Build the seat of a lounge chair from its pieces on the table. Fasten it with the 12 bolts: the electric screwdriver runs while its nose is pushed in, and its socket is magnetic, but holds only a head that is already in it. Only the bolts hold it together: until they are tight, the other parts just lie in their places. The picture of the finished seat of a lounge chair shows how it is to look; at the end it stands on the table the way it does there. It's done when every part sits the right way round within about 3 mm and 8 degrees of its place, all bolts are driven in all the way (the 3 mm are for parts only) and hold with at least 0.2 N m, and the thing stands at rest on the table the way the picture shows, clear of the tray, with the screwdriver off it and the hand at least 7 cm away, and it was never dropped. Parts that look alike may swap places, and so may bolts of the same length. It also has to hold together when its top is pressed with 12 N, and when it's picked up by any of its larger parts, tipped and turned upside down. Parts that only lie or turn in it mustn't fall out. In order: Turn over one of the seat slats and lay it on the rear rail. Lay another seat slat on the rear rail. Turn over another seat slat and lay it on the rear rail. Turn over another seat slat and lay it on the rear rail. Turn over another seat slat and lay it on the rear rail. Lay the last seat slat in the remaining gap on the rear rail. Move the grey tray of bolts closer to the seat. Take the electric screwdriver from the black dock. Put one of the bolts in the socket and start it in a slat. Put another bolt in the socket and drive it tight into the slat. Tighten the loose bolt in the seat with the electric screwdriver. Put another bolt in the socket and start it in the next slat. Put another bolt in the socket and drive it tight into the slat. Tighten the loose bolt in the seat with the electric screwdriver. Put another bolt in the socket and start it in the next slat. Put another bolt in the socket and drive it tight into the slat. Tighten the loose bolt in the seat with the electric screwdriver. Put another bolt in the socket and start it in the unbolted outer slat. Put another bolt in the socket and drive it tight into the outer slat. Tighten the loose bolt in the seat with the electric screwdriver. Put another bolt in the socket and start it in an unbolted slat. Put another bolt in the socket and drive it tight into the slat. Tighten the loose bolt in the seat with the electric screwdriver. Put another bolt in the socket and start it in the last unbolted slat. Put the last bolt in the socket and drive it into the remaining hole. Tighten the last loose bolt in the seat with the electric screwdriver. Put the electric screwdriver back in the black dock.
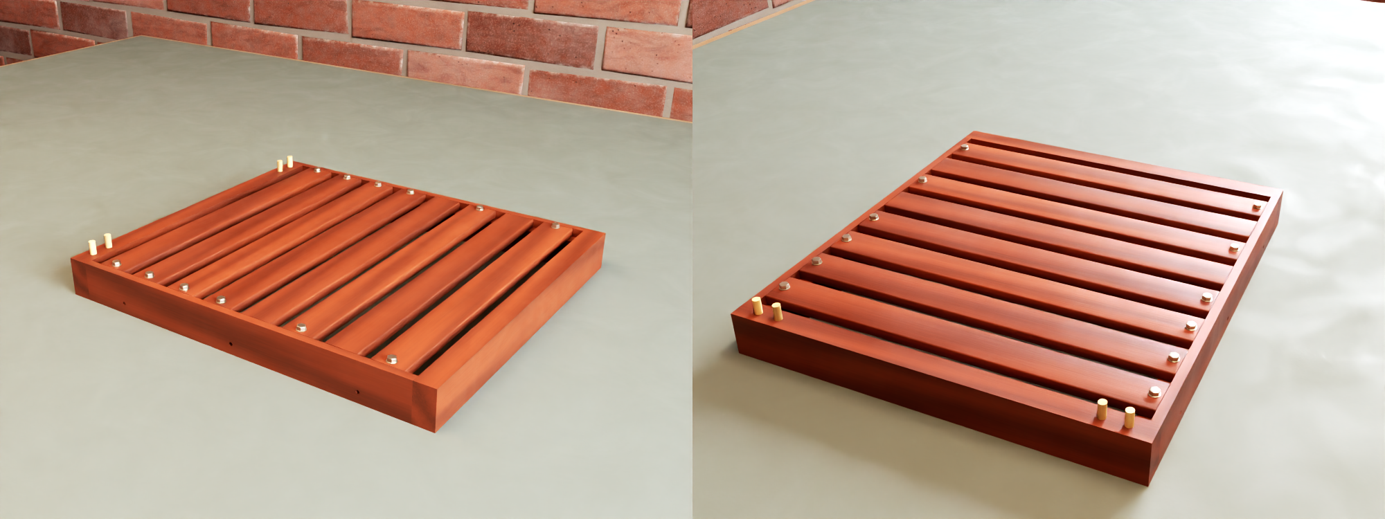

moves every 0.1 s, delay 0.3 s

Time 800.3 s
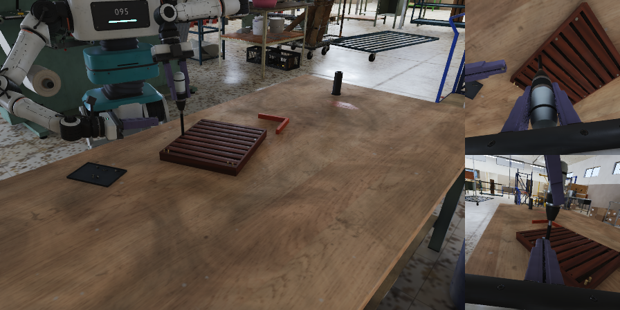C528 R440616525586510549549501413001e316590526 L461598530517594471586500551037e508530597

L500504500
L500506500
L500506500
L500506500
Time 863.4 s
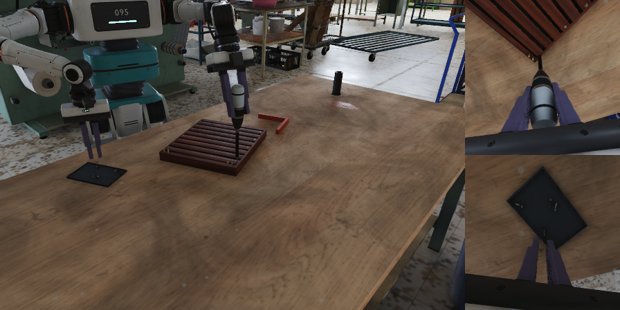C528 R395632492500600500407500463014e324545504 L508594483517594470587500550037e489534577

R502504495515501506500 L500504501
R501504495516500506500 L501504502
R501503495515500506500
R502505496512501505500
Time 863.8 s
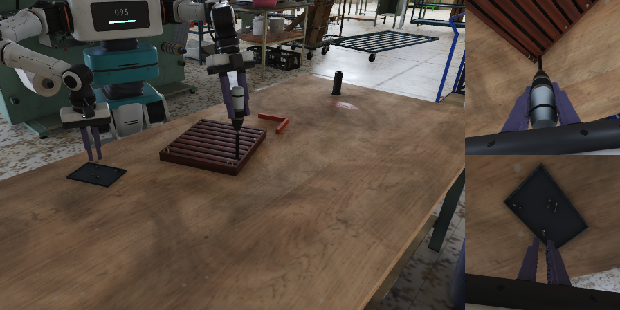C528 R396633490494599515407500464014e331547503 L508595483517594470586500550037e490535578

R502506497507501503500 L500504501
R500507498503500501500 L500506501
R500507499 L500507501
R500506500
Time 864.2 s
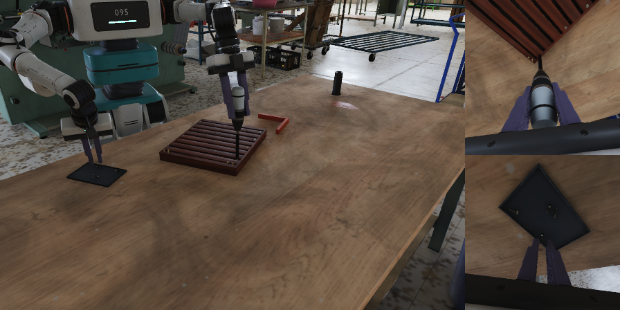C528 R396635489486592537406500465014e346552504 L509595483517594470586501550037e491535578

R500504499
L501506500
hold
hold
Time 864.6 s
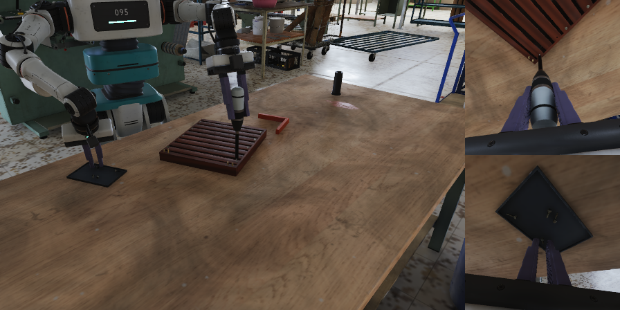C528 R396637489485591539406500465014e349554505 L508596483517594470586501550037e491535578

R500500500500500500485
hold
hold
hold
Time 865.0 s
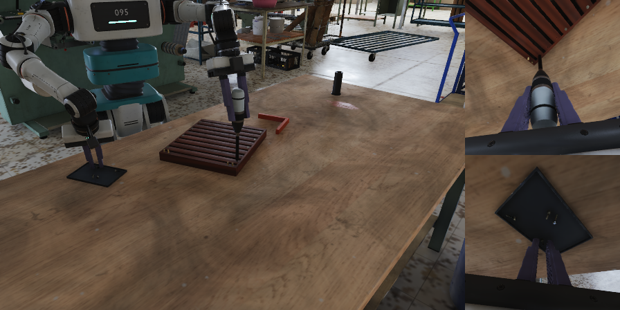C528 R396638488485591539406500465014e349555505 L509597483517594470586500550037e490536578

hold
hold
hold
hold
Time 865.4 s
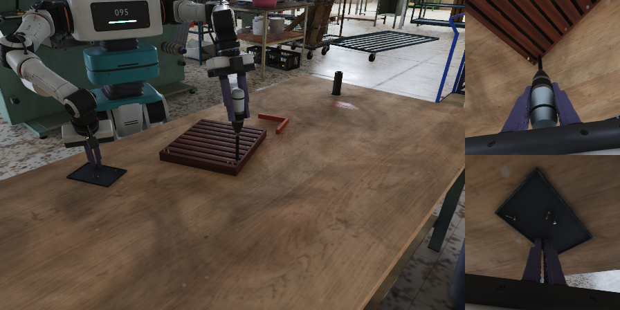C528 R396638488485591539406500465005e349555505 L509597483517594470587500550037e490536578

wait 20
R500500499 L500501500
R500499498 L500502500
R499499497 L500504500
R498499496 L500506500
R498500494 L500506500
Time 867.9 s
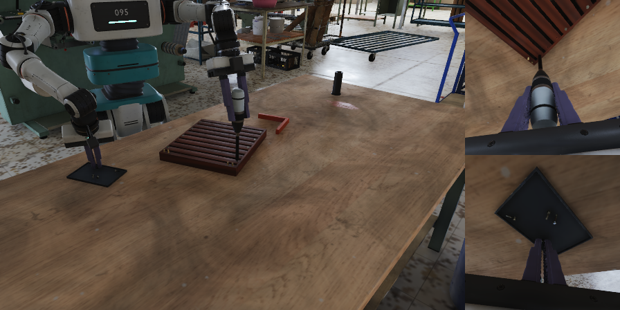C528 R396638488485591539406500465005e349555505 L509597483517594470586500550037e490536578

R498500493
R497501494 L500505500
R498501496
R499501497
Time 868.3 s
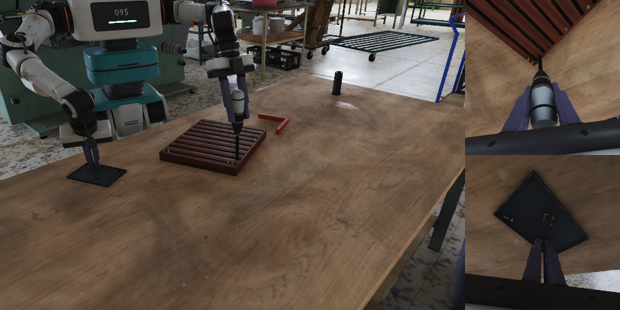C528 R396637486485591539406500465005e350555505 L509598484517594470587500550037e491536578

hold
R500502499500500500514
R500501500500500500504
hold
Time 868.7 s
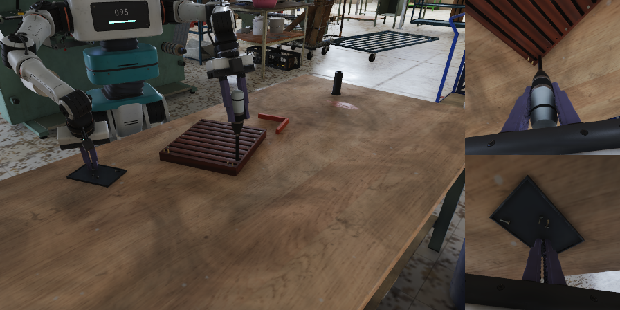C528 R395637485485591539406500465005e351555505 L508598484517594470587500550037e491536578

hold
hold
hold
R500501499499500500500
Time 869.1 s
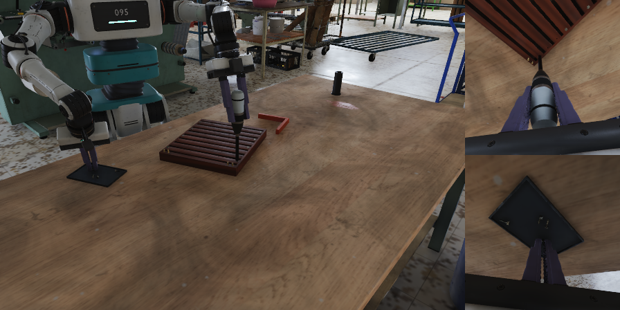C528 R395638485485591539406500465005e351555505 L508598484517594470587500550037e491536578

R500501500495500499500
R500501501491500497500
R499501502488500495500 L500502500
R499502502486500495500 L500500500
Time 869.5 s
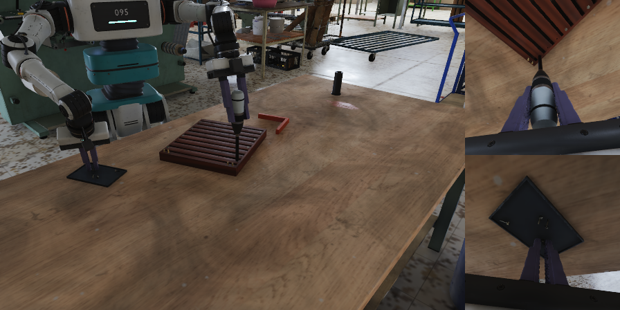C528 R395638484485591539406500465009e351555505 L509598484517594470587500550037e491536578

R499502502484501494500 L501499500
R500502503484500494500 L501499500
R500501502486500494500
R500501502489500495500
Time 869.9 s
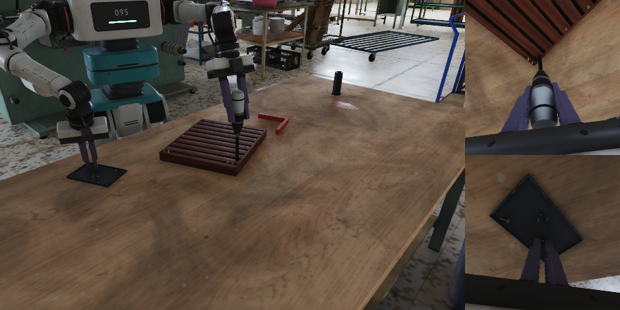C528 R394638485491597522406499465009e337551503 L509598484517594470587500550037e491536578

hold
hold
hold
R500500501500500500503
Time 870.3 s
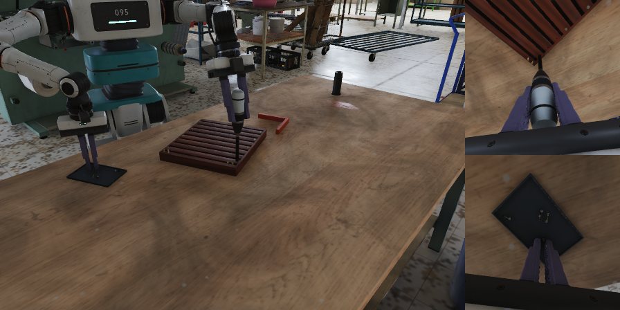C528 R394639486500600500406500465009e326548504 L509598484517594470587500550037e491536578

R500500501500500500503
R500500500500500500503
R500500500500500500503
R500500500500500500495
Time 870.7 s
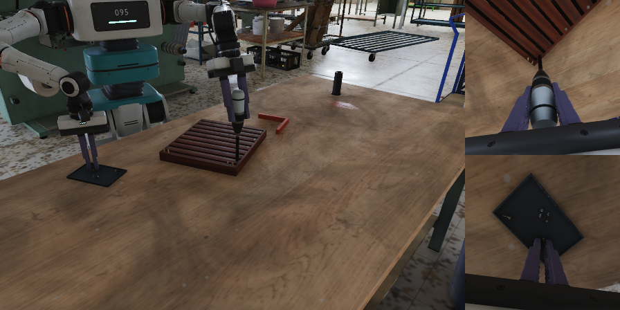C528 R394639486500600499406500465009e326548504 L509598484517594470586500550037e491536578

hold
hold
hold
hold
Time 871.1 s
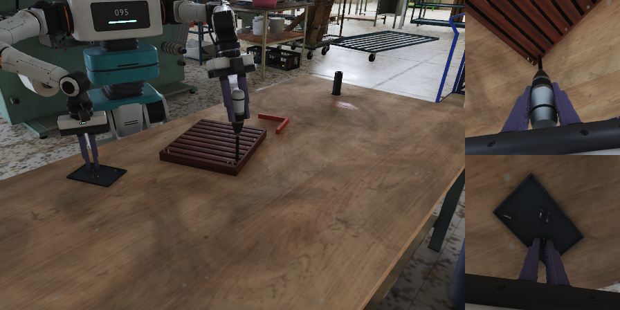C528 R394639486500600499406500465012e325548504 L509598484517594470586500550037e491536578

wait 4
R500500499
R501500498
R501500497
R501500497
R501501498
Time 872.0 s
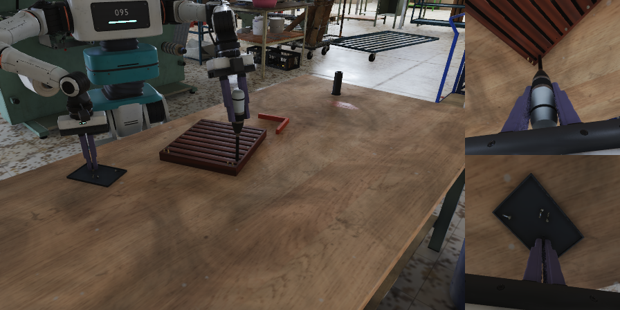C528 R394639486500600499406500465004e326548504 L509598484517594470587500550037e491536578

hold
R500501499
R500501500500500500495e502497499
R500500500
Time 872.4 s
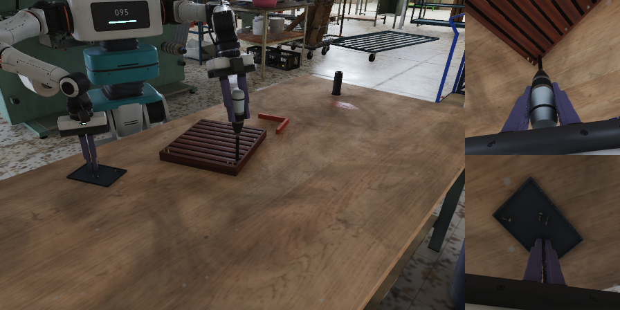C528 R395639485500600500406500465004e326548504 L509598484517594470587500550037e491536578

hold
hold
hold
hold
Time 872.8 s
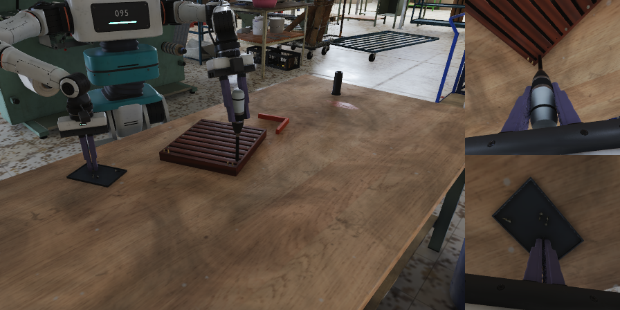C528 R395640485500600500406500465003e327548504 L509598484517594470586500550037e491537578

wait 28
R500499500 L500500500
R500497500 L500502500
R501493501500499499500 L500504500
R502490502501497498500 L500506500
R505488504502494496500 L500507500
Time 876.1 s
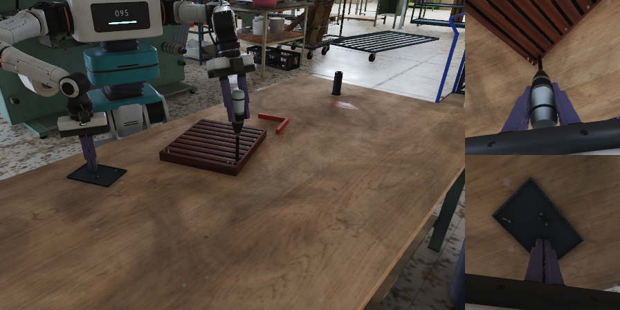C528 R395639485500600500406500465001e327548504 L509598484517594470586500550037e491537578

R508488507504491493500
R512489511505486489500
R515491514505482486500
R517493515505480483500
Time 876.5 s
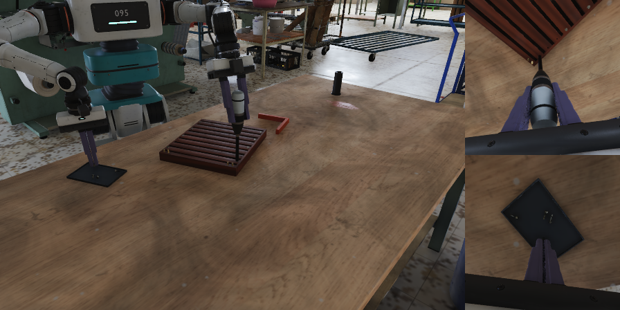C528 R396635486504600501408504461001e325546504 L509598484517594470586500550037e491537578

R518494516504480481500 L500505500
R519494517503480480500
R518493517502480480500 L500506499
R518493517500480479500
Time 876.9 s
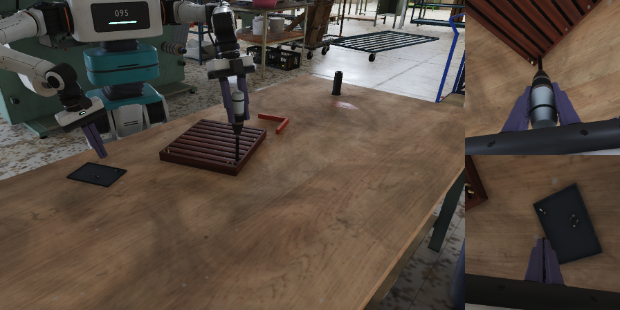C528 R403631492525596513427528438001e318548505 L509598484517594470586500550037e491537578

R518493516499481478500 L500505500
R518492516498482477500 L500505500
R518492516497483476500
R518492516496484476500
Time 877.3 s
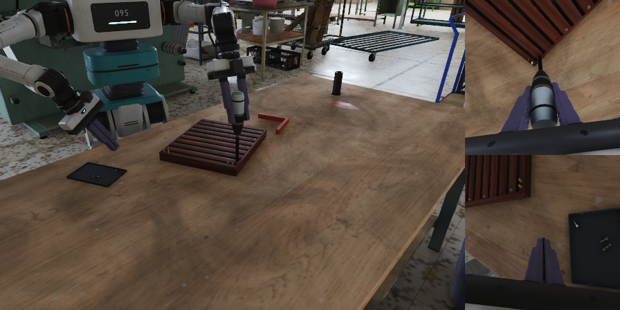C528 R411628500547584526460546421001e312553508 L509599483517594470586500550037e490537578

R517491515495485476500
R516491516494486475500 L500506500
R516492516493487475500
R516492516492489475500
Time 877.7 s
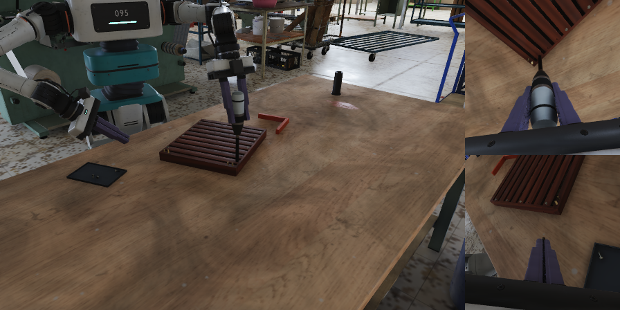C528 R418624507566565537499550413001e308561512 L509599484517594470586500550037e490537578

R517491516492490474500
R516491515491492474500
R516491514491494475500 L500506500
R517492514492495478500
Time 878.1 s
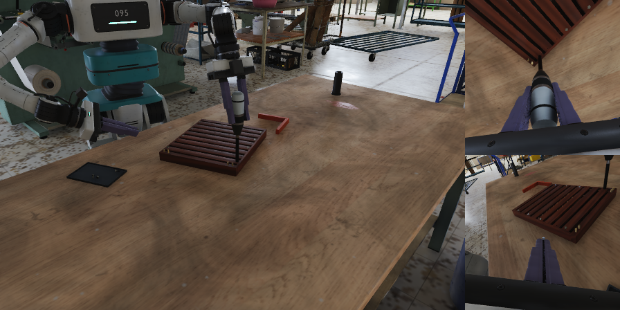C528 R426620514579542544532534411001e307571516 L509599484517594470586500550037e491537578

R518494515494496482500
R517496513495498487500
R516499510497499492500e511510503
R513500507499499496500
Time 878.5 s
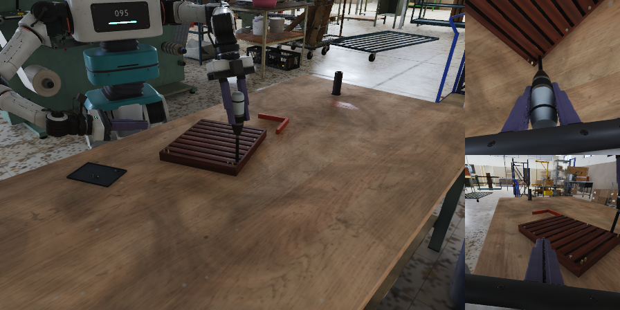C528 R433617521586518549548509413001e310583521 L509599484517594470586500551037e490537578

R509501505
R504501503
hold
hold
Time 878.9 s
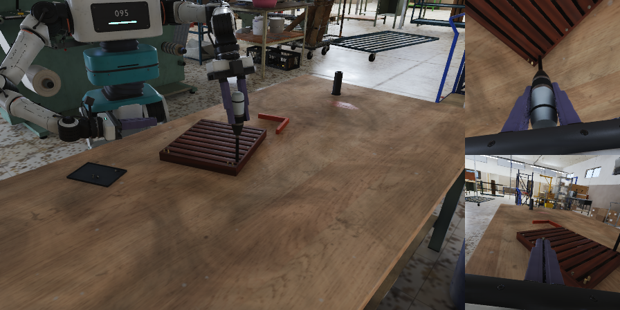C528 R439616525586510550550500413001e316589523 L509599484517594470586500550037e491538578

hold
hold
hold
R501500499
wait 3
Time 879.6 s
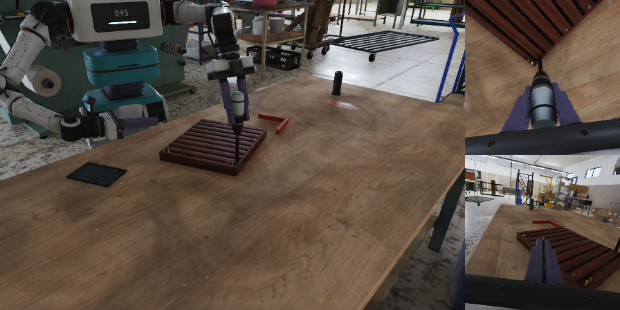C528 R439616525586510550550501413001e316589523 L509599484517594470586500550037e491537578

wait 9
L500505500
L500504500
L499502500500500499500
L498501501500500498500
L495500502499500496500
L492499504497500493500
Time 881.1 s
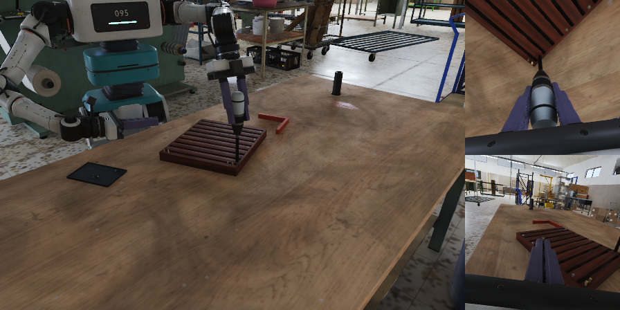C528 R440616525586510550550501413001e316589523 L509599484517594470586500550037e491537578

L488500506496500489500
L484501507495500486500
L483502508495500485500
L483503507495500485500
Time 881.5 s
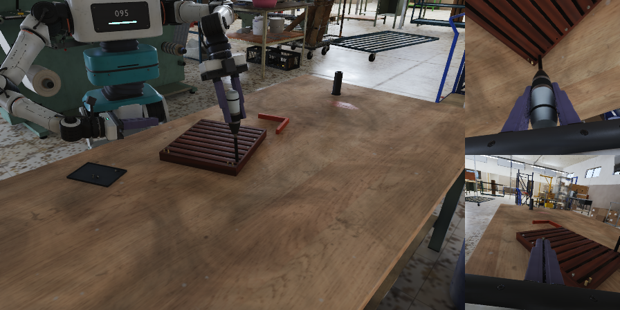C528 R440616525586510550550501413001e316589523 L505598485526591467586494551037e494536581

L485502506496500487500
L488500505497500490500
L491495504498500494500
L492489504499500497500
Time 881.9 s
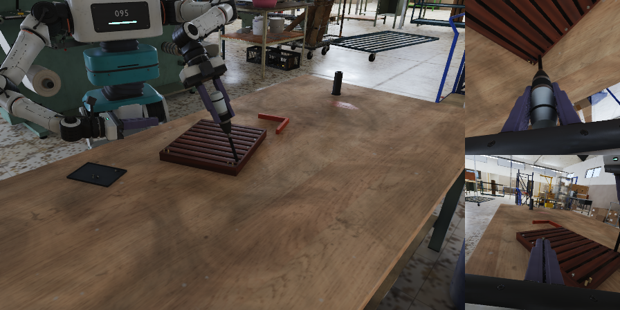C528 R440616525586510550550501413001e316589523 L498599488545580460583479552037e496534583

L489483504500500500500
L484478506501500503500
L477476509502500506500
L470477512503500508500
